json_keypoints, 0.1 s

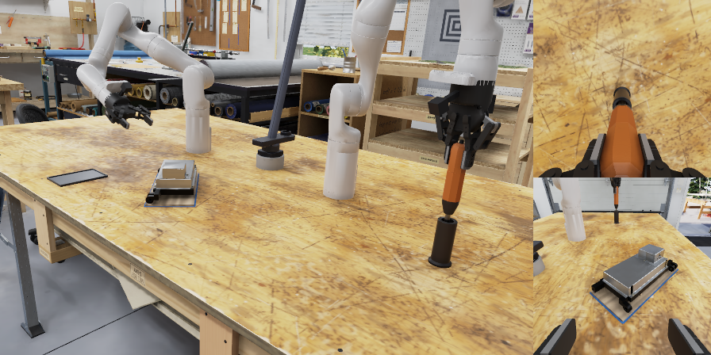R 349 -285 910, -4 92 -39, 100 5 0, 85. L 257 713 1000, 0 0 -100, -36 -93 0, 32. Camera 1137 976 1203, -72 -62 -31, -67 74 5
{"right": {"points": [354.3, -395.5, 957.3, 296.6, -287.8, 909.9, 401.9, -282.9, 910.1]}, "left": {"points": [257.5, 712.8, 1120.5, 247.9, 688.8, 1000.4, 266.8, 737.5, 1000.5]}}

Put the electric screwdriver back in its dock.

{"right": {"points": [354.2, -395.6, 957.4, 296.5, -287.9, 909.9, 401.8, -283.0, 910.1]}, "left": {"points": [257.3, 712.4, 1109.5, 253.7, 703.6, 989.4, 261.1, 722.6, 989.5]}}
